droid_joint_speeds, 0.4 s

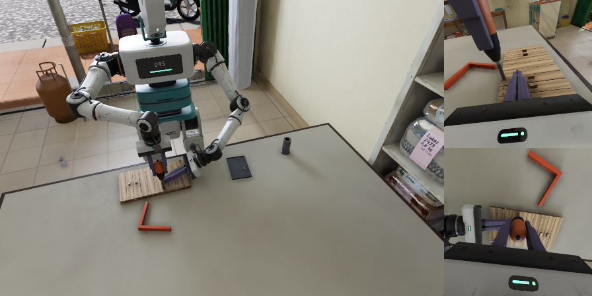R joints 87 20 -90 78 -92 88 -124, 521 -85 898, 0 0 -100, 4 -100 0, 38. L joints 43 25 -67 73 -61 43 -83, 478 -74 795, 3 -92 -39, -100 -3 0, 2. Torso joints 358. Base. Camera 1398 -36 1761, -73 18 -66, 26 97 -2

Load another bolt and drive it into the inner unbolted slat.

[0.00, 0.00, 0.00, 0.00, 0.00, 0.00, 0.00, 0.78, -0.01, 0.00, 0.00, -0.01, 0.00, 0.00, -0.01, 1.00, 0.000, 0.000, 0.000, 0.000]
